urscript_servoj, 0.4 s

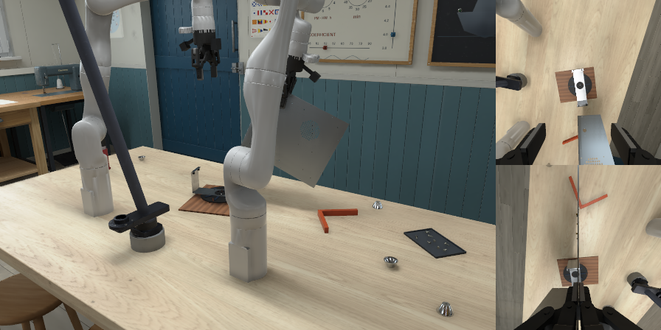R joints -6 15 -23 79 -7 87 -91, 442 -188 377, -7 21 -98, -97 -26 1, 0. L joints 54 12 23 67 -7 101 -134, 379 80 452, 0 -3 -100, 98 21 0, 85. Camera -679 -907 599, 75 58 -31, 61 -79 -2
servoj([-0.1128, 0.2562, -0.4039, 1.3866, -0.1252, 1.5243, -1.5849]) # right
rq_move(254) # right
servoj([0.9360, 0.2169, 0.4062, 1.1622, -0.1135, 1.7565, -2.3417]) # left
rq_move(1) # left

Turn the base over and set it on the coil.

servoj([-0.0888, 0.2528, -0.3736, 1.3825, -0.1358, 1.5357, -1.7529]) # right
rq_move(0) # left
